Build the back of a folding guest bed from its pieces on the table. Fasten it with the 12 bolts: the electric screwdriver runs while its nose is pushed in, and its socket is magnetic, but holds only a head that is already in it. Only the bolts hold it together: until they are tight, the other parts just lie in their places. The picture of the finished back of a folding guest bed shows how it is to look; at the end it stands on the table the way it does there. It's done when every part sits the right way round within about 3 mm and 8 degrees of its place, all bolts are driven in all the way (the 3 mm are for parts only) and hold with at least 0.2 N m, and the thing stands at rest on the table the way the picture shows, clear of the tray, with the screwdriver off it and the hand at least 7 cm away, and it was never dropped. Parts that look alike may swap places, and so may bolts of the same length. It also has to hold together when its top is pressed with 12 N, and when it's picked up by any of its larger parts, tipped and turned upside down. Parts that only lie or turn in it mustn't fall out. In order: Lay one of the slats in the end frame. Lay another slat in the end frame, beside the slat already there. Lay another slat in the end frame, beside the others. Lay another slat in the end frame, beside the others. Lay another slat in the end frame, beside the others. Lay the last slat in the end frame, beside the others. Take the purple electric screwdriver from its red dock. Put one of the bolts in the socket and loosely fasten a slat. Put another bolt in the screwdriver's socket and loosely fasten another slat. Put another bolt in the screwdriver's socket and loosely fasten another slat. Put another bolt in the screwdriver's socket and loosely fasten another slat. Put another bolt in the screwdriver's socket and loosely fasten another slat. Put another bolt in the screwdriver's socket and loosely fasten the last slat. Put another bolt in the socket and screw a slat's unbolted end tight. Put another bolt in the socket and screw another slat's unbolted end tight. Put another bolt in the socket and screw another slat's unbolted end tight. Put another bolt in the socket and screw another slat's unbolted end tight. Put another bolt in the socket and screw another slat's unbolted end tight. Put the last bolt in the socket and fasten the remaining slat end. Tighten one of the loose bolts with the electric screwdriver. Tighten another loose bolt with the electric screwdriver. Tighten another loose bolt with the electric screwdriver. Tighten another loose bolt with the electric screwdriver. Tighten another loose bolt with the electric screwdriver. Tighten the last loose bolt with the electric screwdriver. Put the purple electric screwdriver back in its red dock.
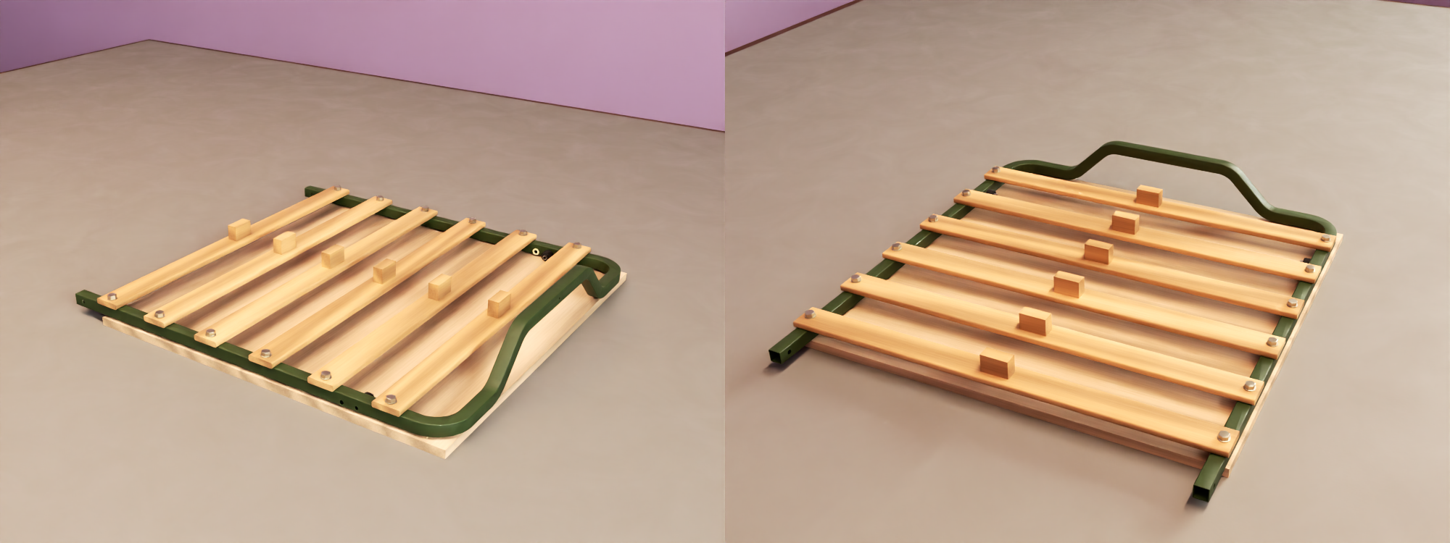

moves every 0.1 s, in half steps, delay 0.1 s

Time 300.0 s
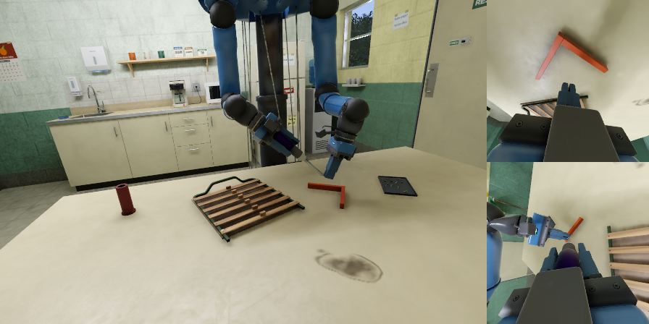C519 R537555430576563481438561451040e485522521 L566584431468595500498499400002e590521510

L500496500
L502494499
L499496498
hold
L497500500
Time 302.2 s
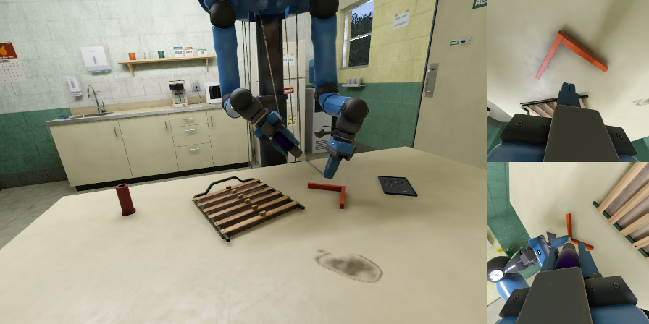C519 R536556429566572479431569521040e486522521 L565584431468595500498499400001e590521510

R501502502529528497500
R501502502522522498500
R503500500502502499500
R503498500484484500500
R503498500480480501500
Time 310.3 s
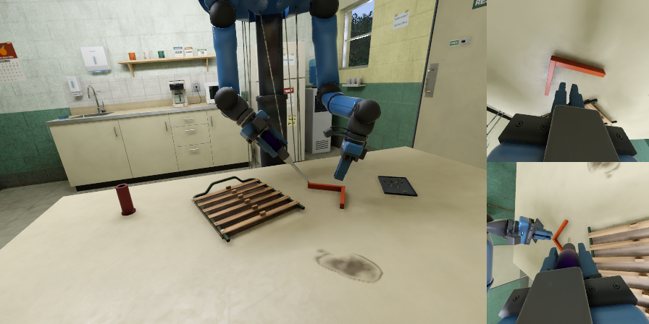C519 R523554422565573479427553457040e484521514 L575585431470595504467494406011e592520508

R411504446507514533500 L533494502493536498500
R409502446508514532500 L533494502495536497500
R407500447508514532500 L534496500493538498500
R404500447505514532500 L534498500493536498503
R404498450505514532500 L533498502493536495500
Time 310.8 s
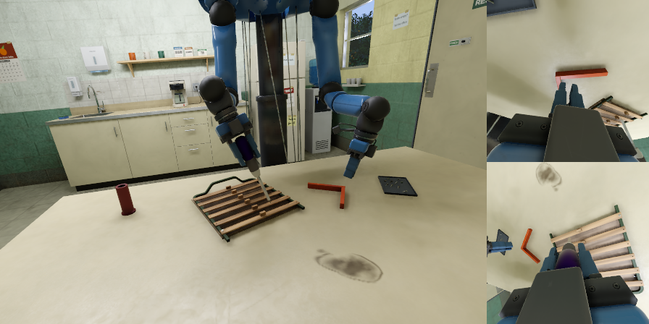C519 R498556407537590478409530471040e481516499 L584584431475597507436489424011e593520506

R408496451505514532500 L533500502493536495500
R418496457506512529500 L534500500493536498500
R434496464505510525500 L535500502493538498497
R453496474504508517500 L534500500493538498500
R472496484502504512500 L534502500493536498500
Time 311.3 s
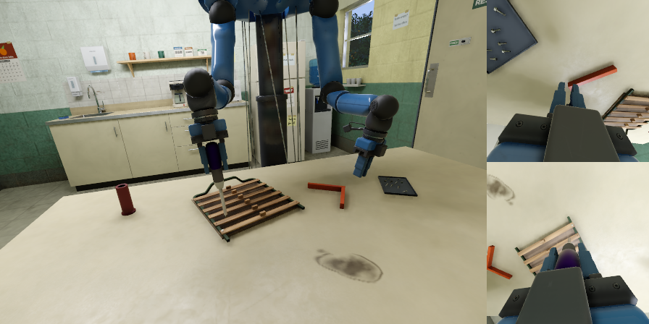C519 R475556394508598480402505482040e478508485 L594584432481598509413487452014e595519505

L534504503492536496505
L534506503492536496500
L534508500493536498500
L534508500493536498500
R500498500 L534510500493536495500
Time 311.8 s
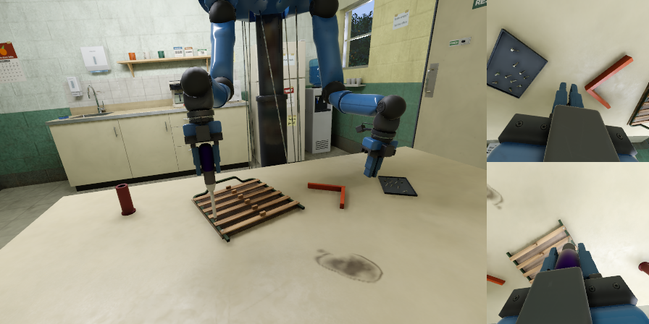C519 R472556391503598481401500484040e478506482 L603586432486599508402488486009e596519505

L533512499493536495500
L532512497493538498500
L533510499493538498500
L533512502492536496500
L533512502492536496500
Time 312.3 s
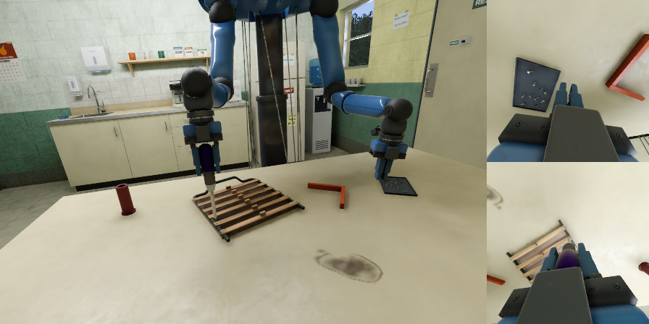C519 R472556391503598481401500484040e478506482 L612589432492600505403491522009e598519505

L533512499493536498500
L534512498493536498500
L536512499492536496500
L533514499492536496500
L528514500495532497500
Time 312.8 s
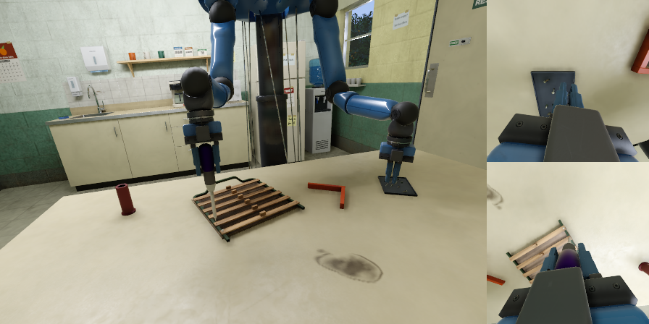C519 R472556391503598481401500484040e478506482 L622593431496600500416496554009e600519506

L523510499496528498500
L516504500496520498500
L511502501496512498500
hold
hold
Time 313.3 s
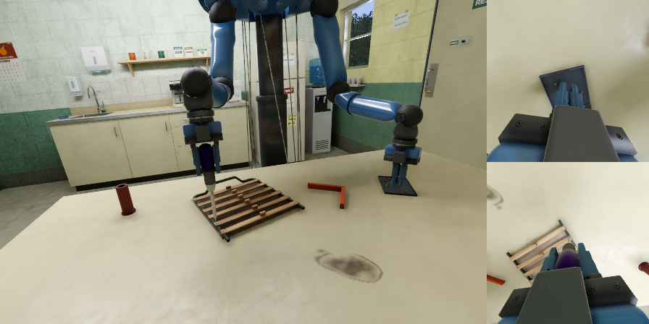C519 R472556391503598481401500484040e478506482 L627596431498600497431500572009e601519506

hold
hold
hold
hold
hold
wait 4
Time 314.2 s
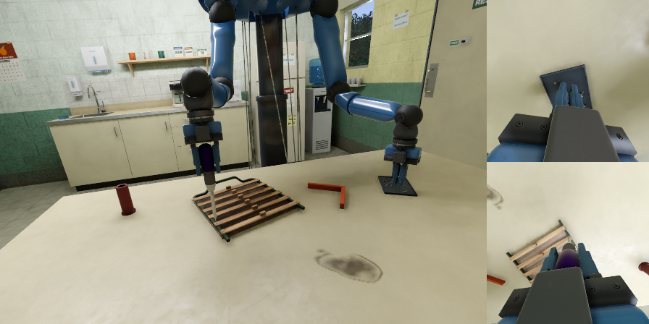C519 R472556391503598481401500484040e478506482 L628596431498600497431501572009e601519506

hold
hold
hold
hold
hold
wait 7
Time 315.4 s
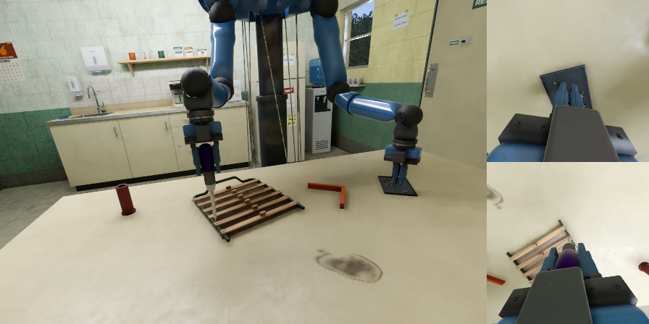C519 R472556391503598481401500484040e478506482 L628596431498600497431501572009e601519506

hold
hold
hold
hold
hold
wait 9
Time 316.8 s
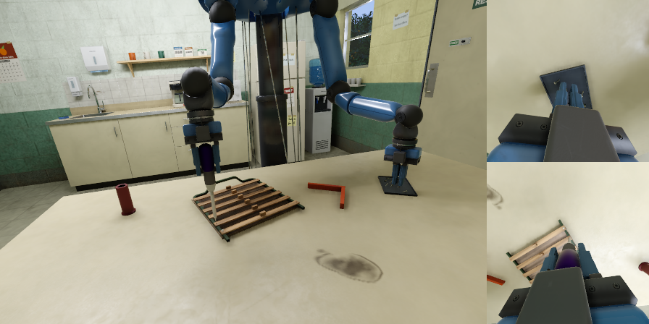C519 R472556391503598481401500484040e478506482 L628596431498600497431501572009e601519506

hold
hold
hold
hold
hold
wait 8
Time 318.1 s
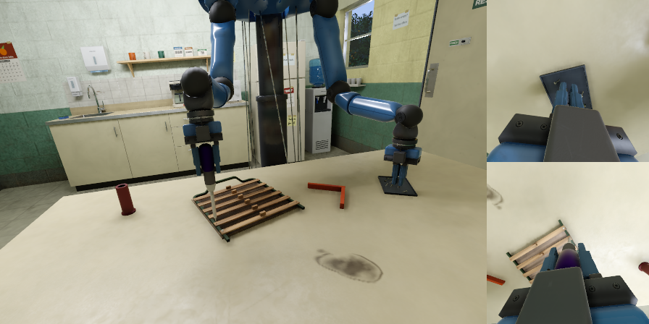C519 R472556391503598481401500484040e478506482 L628596431498600497431501572009e601519506

hold
hold
hold
R500498503 L500502500
R501502504 L503508503500504500500
R501504507 L505514506500508500500
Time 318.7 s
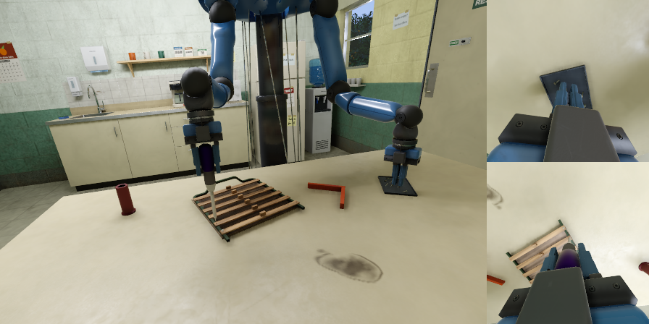C519 R472556392503598481401500484040e478506482 L628596431498600497431501572009e601519506

R501506504 L504518507500508500500
R500506503 L502518506
R500506503 L503518503500502500500
R500502500 L501514502
R500500500 L500506500
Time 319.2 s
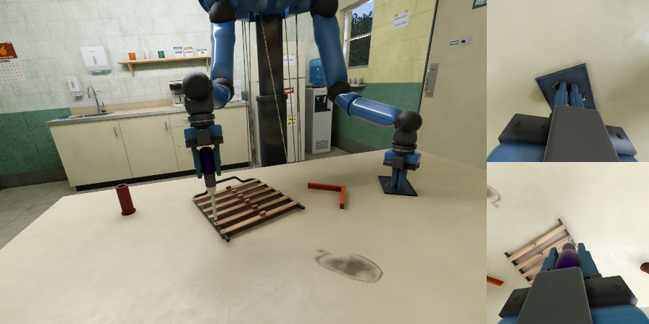C519 R472558392503598481401500484040e478507483 L628601432497600497435501576009e602519506

R500500500 L500502500500500500491
hold
R500500500
hold
R501500502
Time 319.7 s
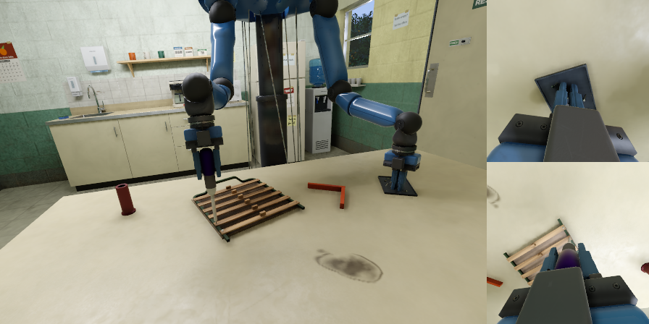C519 R472559392503598481401500484040e478507483 L628601432498600497435500576005e602519505

hold
R501502502
hold
hold
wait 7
R502498499
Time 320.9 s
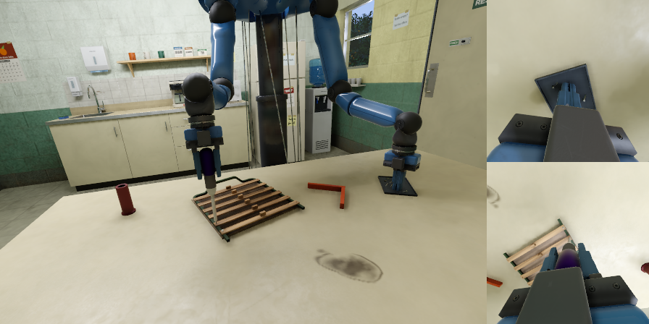C519 R472559392503598480401500484040e478507484 L628601432497600497435501576002e602519505

R502496499
hold
R500494500
hold
hold
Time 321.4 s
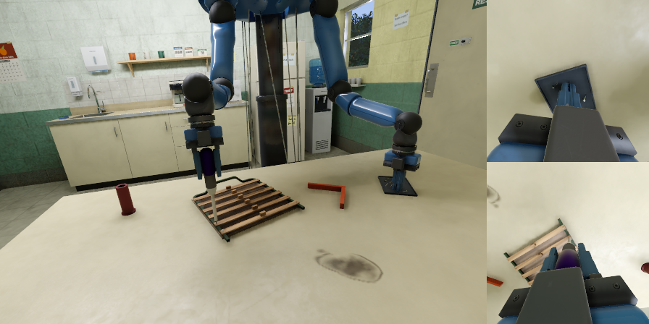C519 R472559392503598481401500484040e478507483 L628601432498600497435500576002e602519505

R502498499
R502500499
hold
hold
R498500501
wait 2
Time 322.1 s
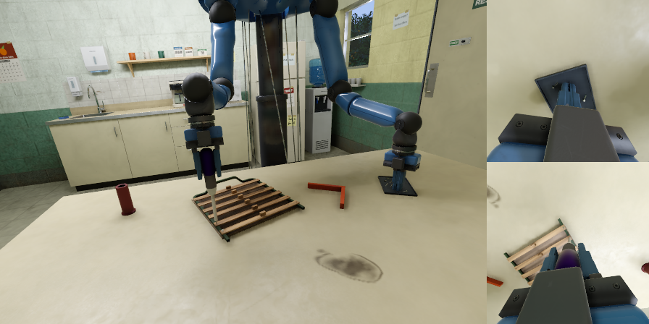C519 R472559392504598481401500484040e478507483 L628601432498600497435501576002e602519505

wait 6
R500498500
R500496500
R500496503
hold
R500496500
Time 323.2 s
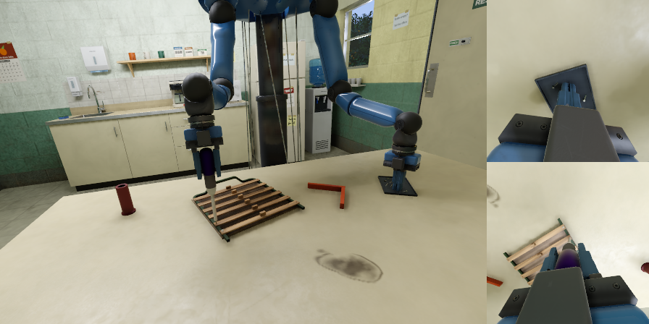C519 R472559393503598481401500484040e478507484 L628601432498600497435500576002e602519505

R502496496
R503498500
hold
R498498501
hold
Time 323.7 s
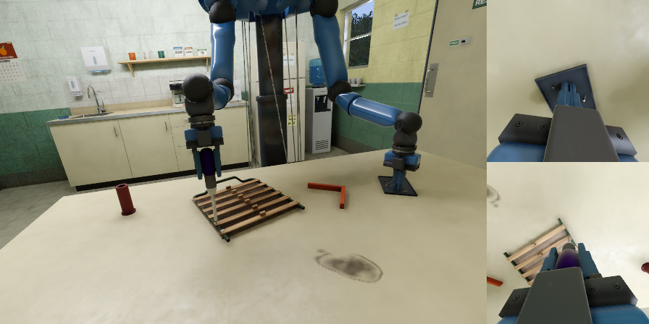C519 R472559393503598481401500484040e478507484 L628601432498600497435501576002e602519505

R503496497
R506498501
R503498503
R497498503
R499498498
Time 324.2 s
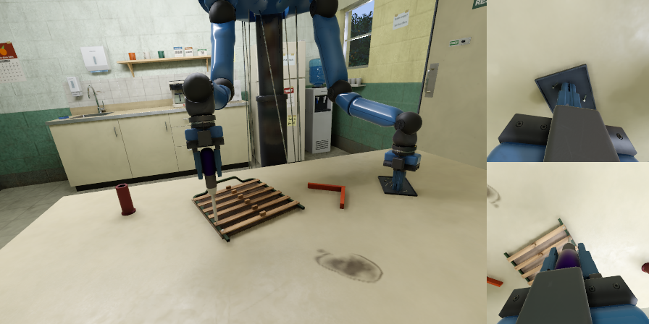C519 R472559393503598481401500484040e478507484 L628601432498600497435500576002e602519505

R502498496
R503498503
R501500507
R497498503
R496496495
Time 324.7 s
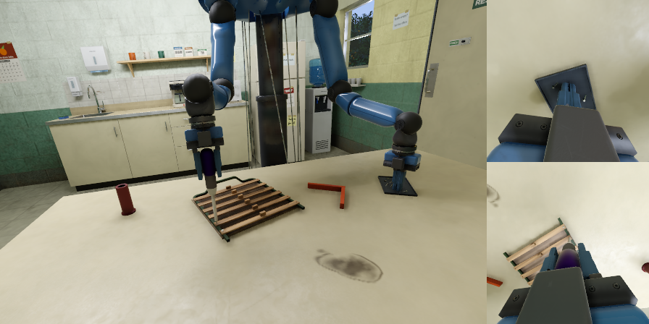C519 R472560393503598481401500484040e478508484 L628601432498600497435501576002e602519505

hold
R501500502
hold
R503498503
hold
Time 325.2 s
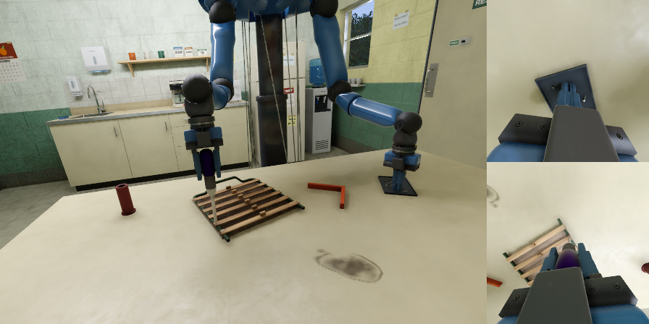C519 R472560392503598481401500484040e478507484 L628601432498600497435501576002e602519505

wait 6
R498498501
R497500503
R497502503
R500502500
R501502502
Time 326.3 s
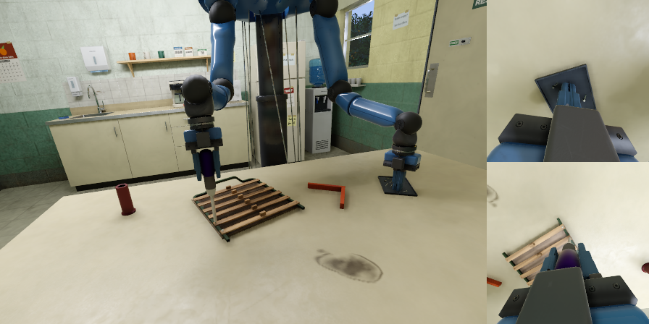C519 R471560393503598481401500484040e478507484 L628601432498600497435501576002e602519505

hold
R501500502
hold
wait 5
R502500499
hold
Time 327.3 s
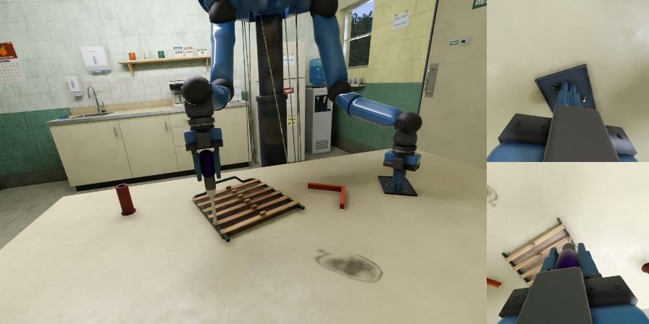C519 R471561393503598481401500484040e478508484 L628601432498600497435501576002e602519505

R503500497
R503500497
R502500496
R502500496
hold
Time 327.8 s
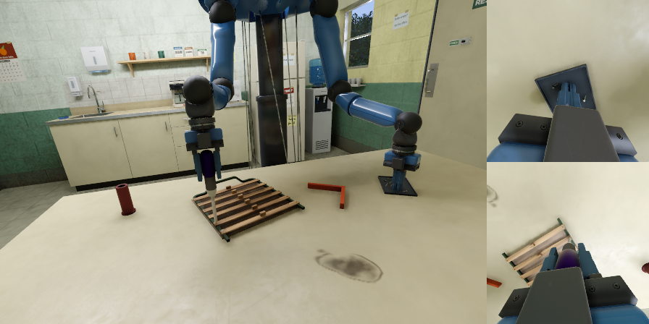C519 R472561392503598481401500484040e478507483 L628601432498600497435501576002e602519505

hold
hold
R500498500
hold
hold
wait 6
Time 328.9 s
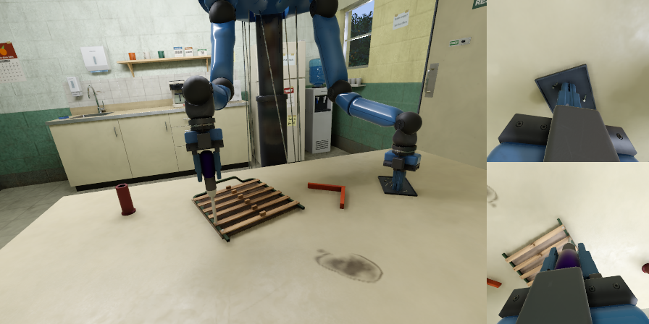C519 R472561392503598481401500484040e478507483 L628601432498600497435501576002e602519505

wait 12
R501500502 L498488501500498500500
R501504502 L498470501501496502500
R500506503 L490466500504488502500
R500510503 L477478501507476502500
R500512500 L472486500510468502500
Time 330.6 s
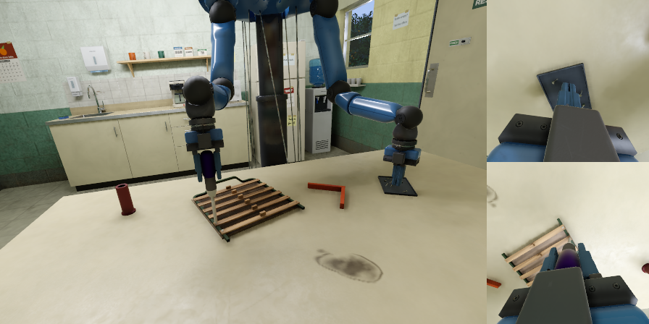C519 R472561393503598481401500484040e478507484 L627596433497600499429499571002e601519506

L470488499511466504500
L469488500512466505500
R501510502 L468488503512466505500
L470486501511464504500
L469486500511464504500
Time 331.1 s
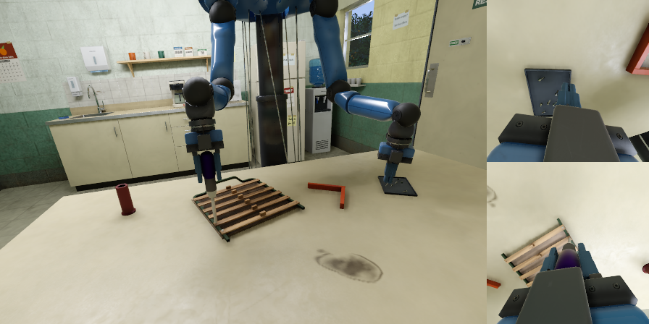C519 R472562392503598481401500484040e478507483 L618593433492599507411489543002e600518504

L469486500511466504500
L469488500511466504500
L466488500511466504500
L466490500511466504500
L469490500511466504500
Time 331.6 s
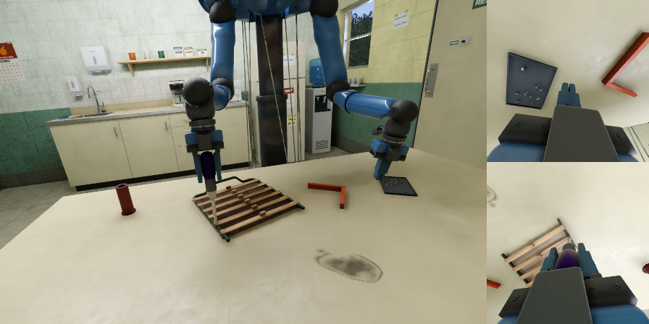C519 R472562392503598481401500484040e478507483 L609589433485598513402483510002e599518501

L469490500511466504500
L466490500511466504500
L467492498511466504500
L470494499511464504500
L469496500509464505500
